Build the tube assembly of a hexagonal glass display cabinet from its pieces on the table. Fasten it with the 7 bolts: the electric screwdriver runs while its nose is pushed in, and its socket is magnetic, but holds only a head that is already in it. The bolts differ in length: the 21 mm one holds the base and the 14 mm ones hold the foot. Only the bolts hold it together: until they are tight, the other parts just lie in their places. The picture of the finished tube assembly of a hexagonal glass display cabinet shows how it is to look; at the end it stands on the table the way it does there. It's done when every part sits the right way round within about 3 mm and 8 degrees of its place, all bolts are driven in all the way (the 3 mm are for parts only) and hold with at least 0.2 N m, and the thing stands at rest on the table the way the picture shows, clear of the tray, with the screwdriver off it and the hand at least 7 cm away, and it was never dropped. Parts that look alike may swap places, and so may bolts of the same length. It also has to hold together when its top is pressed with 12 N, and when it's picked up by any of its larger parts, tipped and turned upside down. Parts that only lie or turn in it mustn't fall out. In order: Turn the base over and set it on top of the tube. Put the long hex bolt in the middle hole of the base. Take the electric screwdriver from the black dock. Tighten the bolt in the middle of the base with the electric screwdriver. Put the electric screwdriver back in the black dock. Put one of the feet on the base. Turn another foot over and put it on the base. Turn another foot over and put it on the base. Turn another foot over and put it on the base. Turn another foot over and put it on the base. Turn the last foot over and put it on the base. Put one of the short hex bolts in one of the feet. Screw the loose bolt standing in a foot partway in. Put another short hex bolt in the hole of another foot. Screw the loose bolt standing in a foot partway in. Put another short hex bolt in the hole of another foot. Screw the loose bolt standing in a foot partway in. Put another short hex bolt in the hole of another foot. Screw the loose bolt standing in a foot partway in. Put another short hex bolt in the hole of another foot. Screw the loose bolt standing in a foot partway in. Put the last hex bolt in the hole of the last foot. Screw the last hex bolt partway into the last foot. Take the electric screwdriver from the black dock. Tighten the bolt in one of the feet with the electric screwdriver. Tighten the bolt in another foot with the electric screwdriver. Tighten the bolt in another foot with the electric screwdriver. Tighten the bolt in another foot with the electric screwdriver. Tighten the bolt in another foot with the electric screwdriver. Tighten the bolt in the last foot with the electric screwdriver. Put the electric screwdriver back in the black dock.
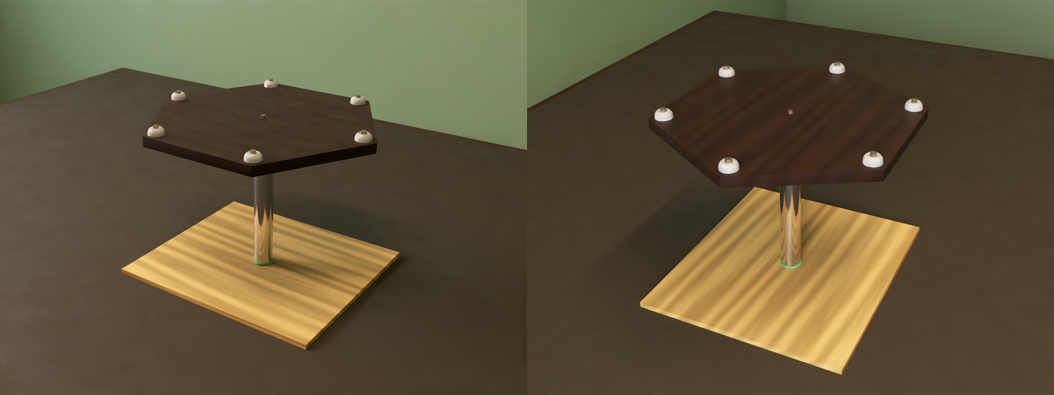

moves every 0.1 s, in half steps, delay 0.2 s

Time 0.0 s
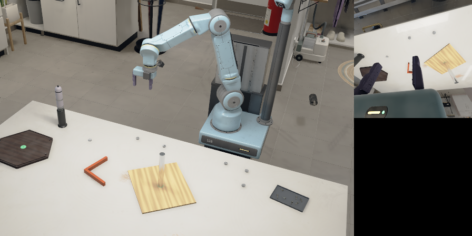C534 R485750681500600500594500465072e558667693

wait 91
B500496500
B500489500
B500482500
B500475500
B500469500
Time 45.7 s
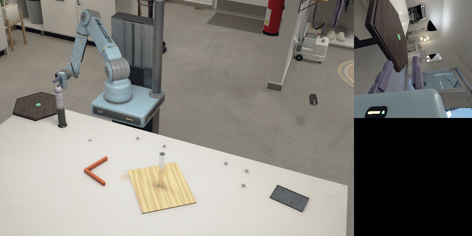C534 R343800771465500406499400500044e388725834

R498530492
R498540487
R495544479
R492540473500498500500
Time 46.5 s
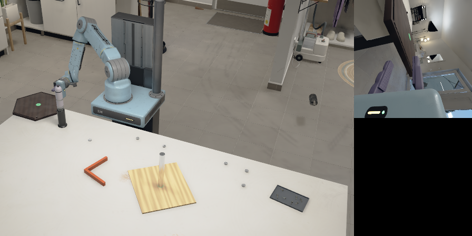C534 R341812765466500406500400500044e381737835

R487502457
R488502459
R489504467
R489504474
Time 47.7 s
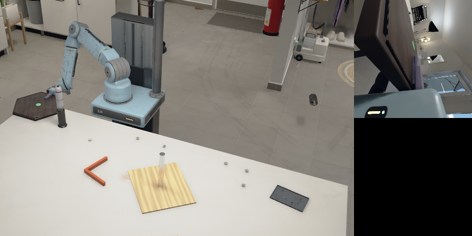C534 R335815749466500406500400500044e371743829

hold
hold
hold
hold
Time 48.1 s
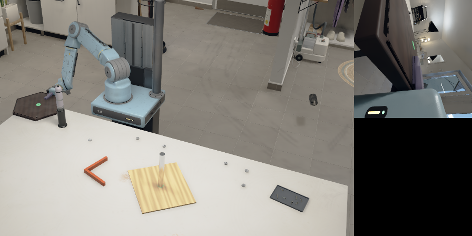C534 R335815749466500406500400500012e371743829

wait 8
R500496500
R500492500
R500484500
R500476500
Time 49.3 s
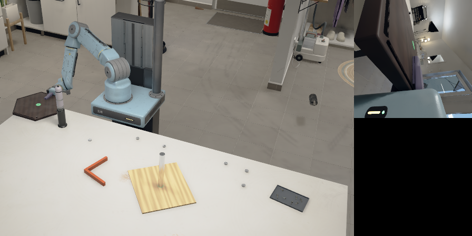C534 R335815749466500406500400500012e371742829

R500464500496500500500
R500454500495500497500
R501444498491500491500
R499436497491500484500
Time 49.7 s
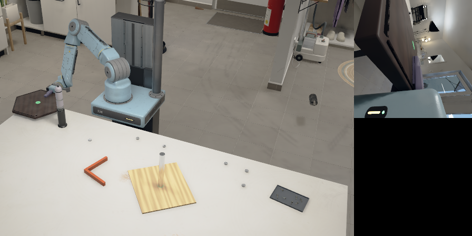C534 R335810749466501406499400500012e372737828

R498430495487500473500
R498428492486500463500
R498438492483500459500
R497444494481500456500
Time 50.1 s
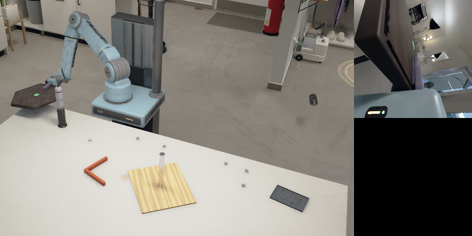C534 R335797748466500406485401505012e374723823

R498450492481498456500
R498454492481498456500
R498460492481500456500
R498462492482500454500
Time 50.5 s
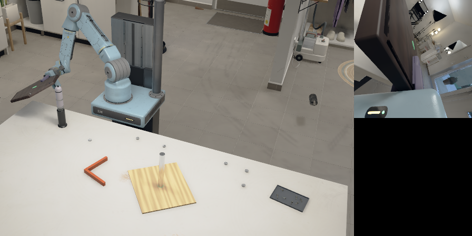C534 R334785747466500406453413517012e376709814

R498464492482500454500
R495464493481500456500
R497464494481500456500
R497466494482500454500e514472474
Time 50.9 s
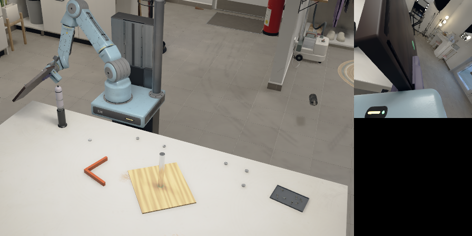C534 R334777745466500406426438527012e377700806

R498468495482500454500
R498472495481500456500
R497472494481500456500
R498474492482500454500
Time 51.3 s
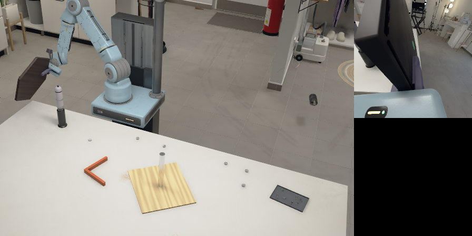C534 R333770744466500406410471533012e380694799

R499474493482500454500
R498474495482500454500
R498474495482500454500
R498476495481500456500
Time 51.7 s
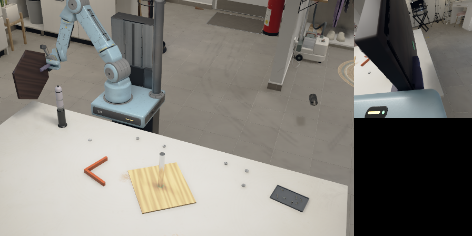C534 R332764742466500406406509534012e381689793

R498476495481500456500e509486484
R498476495482500454500
R498478495482500454500
R498478492481500456500
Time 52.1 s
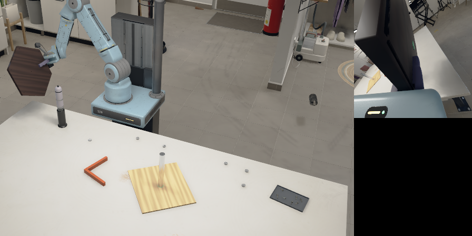C534 R332759741466500406416545531012e383685787

R497476494481500456500
R497474494482500454500
R498474495482500454500
R497474494481500456500e515486485
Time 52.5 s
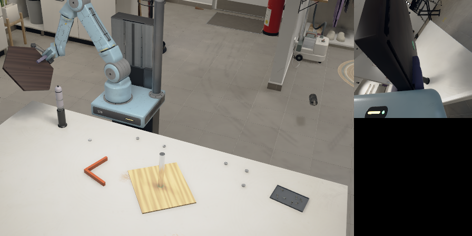C534 R331754740466500406437575523012e385681782

R497474494481500456500
R497474494482500454500
R499474493483500459500
R498476495484500462500
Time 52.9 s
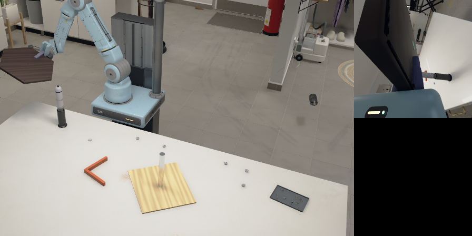C534 R331749739466500406468594512012e388679778

R500484496488500471500
R499490497492500482500
R501494498493500492500
R500496500
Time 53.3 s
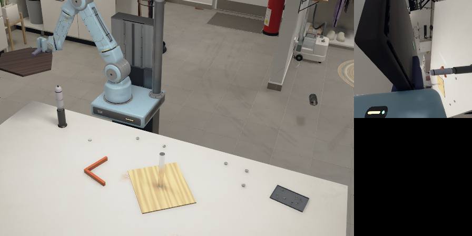C534 R330745737466501406496600502012e391676774

hold
hold
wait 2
B500503500
B500512500
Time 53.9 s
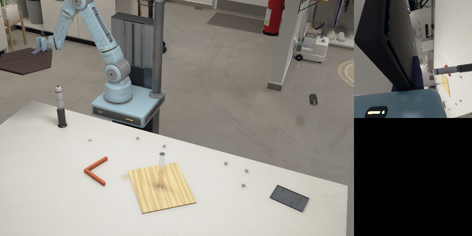C534 R330744737466500406500600500012e391676773

B500524500
B500536500
B500546500
B500553500
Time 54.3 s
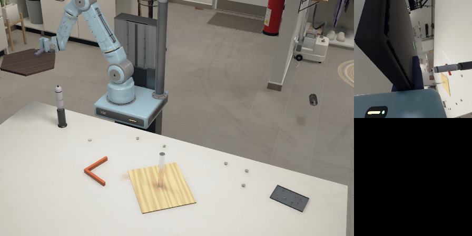C534 R337744735466500406500600500012e396676772

B500559499
B499561499
B499562500
B500561500
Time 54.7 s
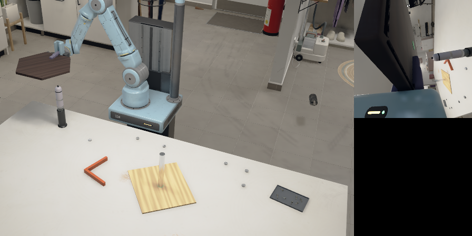C534 R359744727466500406500600500012e417676764

R498498499498500499500 B500557500
B500550500
B500542500
B500532499
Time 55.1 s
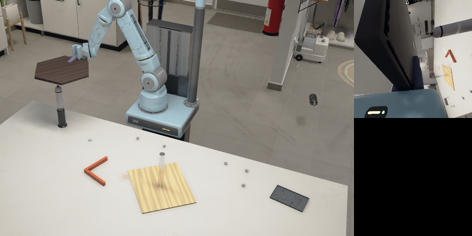C534 R384744718466500406500600500012e442676755

B500520499
B500508500
hold
hold
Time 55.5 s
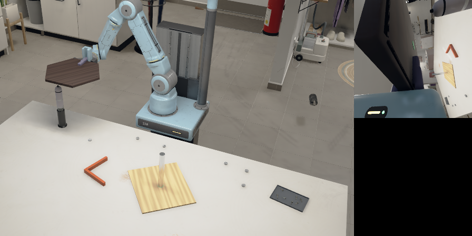C534 R395744713466500406500600500012e455676749

hold
hold
hold
hold
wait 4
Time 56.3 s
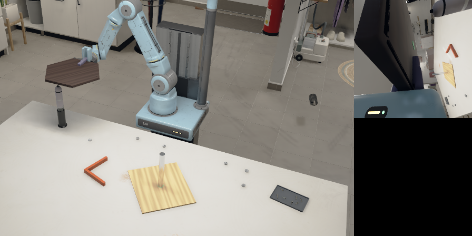C534 R395744714466500406500600500012e456676749

hold
R501498498
R507498490497498501500
R518498480497494501500
R532498463497488501500
R544498449497484501500
R555498432497482501500
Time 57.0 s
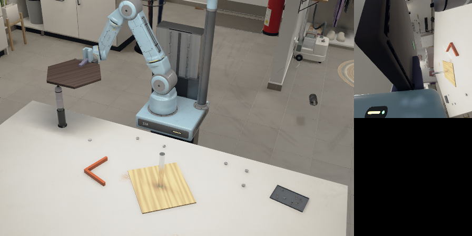C534 R397744711468500405500600500012e456675749

R561498426497480501500
R564496423497478501500
R565496426497478501500
R565496426497478501500
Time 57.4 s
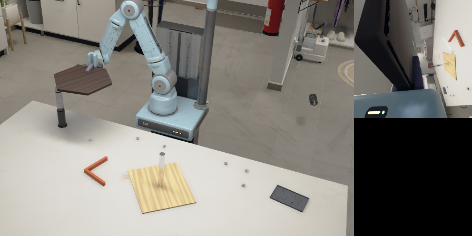C534 R409744695482500402500600500012e458673743

R566498424497476501500
R566498424498476499500
R566498424498478499500e507496474
R563498425497478501500
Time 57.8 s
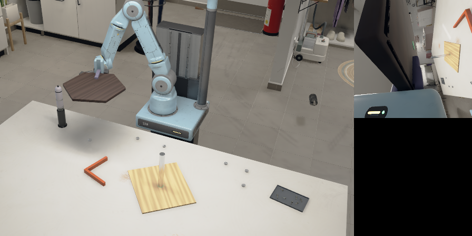C534 R423744679500500400500600500012e461672737

R564498428497478501500
R563498425498478499500
R562496427498478499500
R562496427496478498500
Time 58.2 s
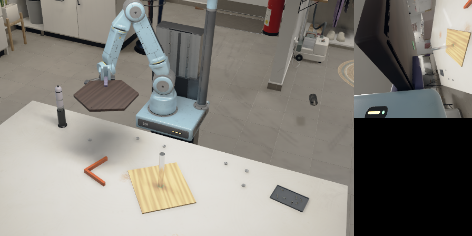C534 R437744662516500401499600500012e462671730

R562496427496478500500
R565496426497478501500
R565498426498478499500e491508466
R565498426498478499500
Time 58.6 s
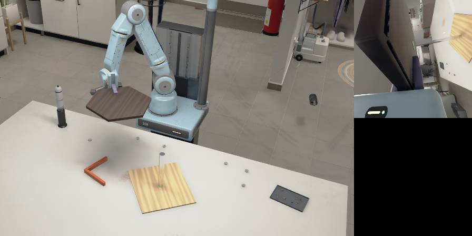C534 R451743645532500405499600500012e462671722

R563498425496478498500
R562498427496478498500
R562498427498478499500
R561498426498478499500
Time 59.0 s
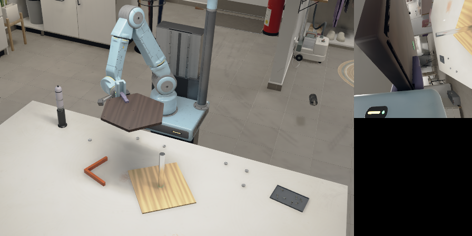C534 R465744629548500412500600500012e461673713

R562498427496478498500
R560498428496478498500e484524446
R561496429498478499500
R557496433498480499500
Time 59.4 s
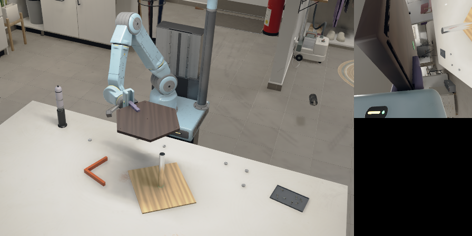C534 R479744613562500422499600500012e458677701

R549498443496484498500
R535498456497488496500
R521498470499492497500
R509496487
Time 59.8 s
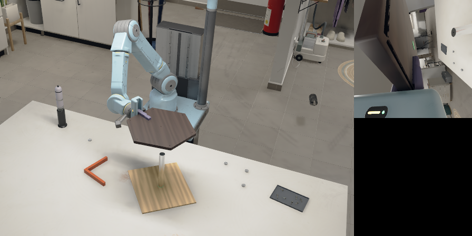C534 R491744599573500431499600500012e457682690

hold
hold
hold
hold
hold
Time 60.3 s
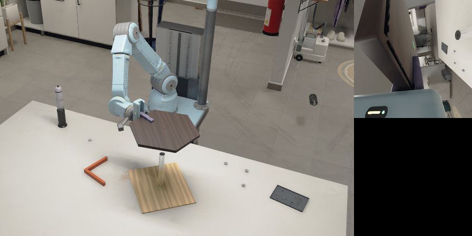C534 R493744596574500433499600500012e457684687

R498498499499500497500
hold
R500498500
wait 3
R500498500497500496500
hold
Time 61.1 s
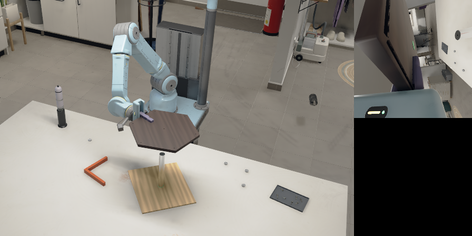C534 R493744596574500433500600500012e457684686

hold
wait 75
R500500500
R500508500
R500520500e483512493
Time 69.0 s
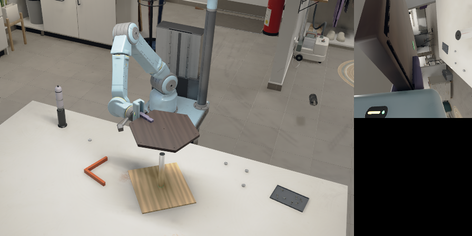C534 R493744596574500433500600500012e457684686

R498532499
R496544498
R496556498
R496560498
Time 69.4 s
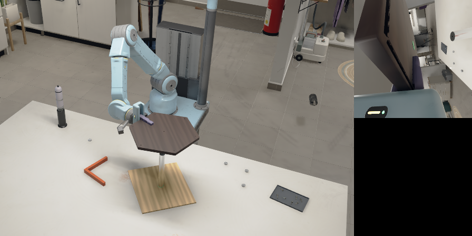C534 R493748596574500433500600500012e454687684

R496554498
R498548499501498498500
R498540499e476532482
R500532500
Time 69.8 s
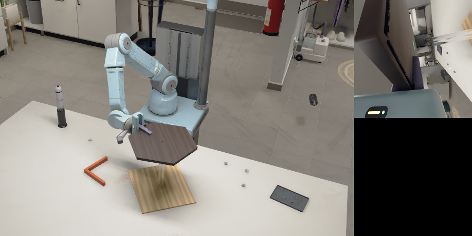C534 R492761596574499433500600500012e448695678

R500524500
R502516501
R500508500
R500502500
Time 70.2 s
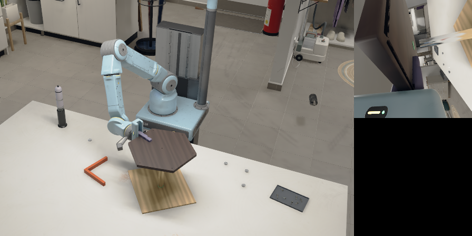C534 R492768595575500434500600501012e445701675

R500500500
hold
hold
hold
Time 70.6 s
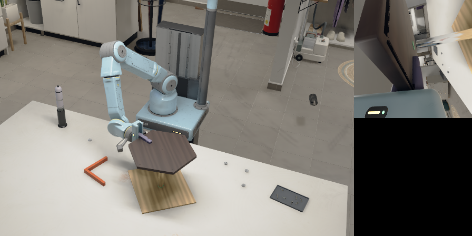C534 R492770595575500434500600501012e444702674

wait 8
R500500500
hold
R502502501
R502502501
R503504499
R501504498
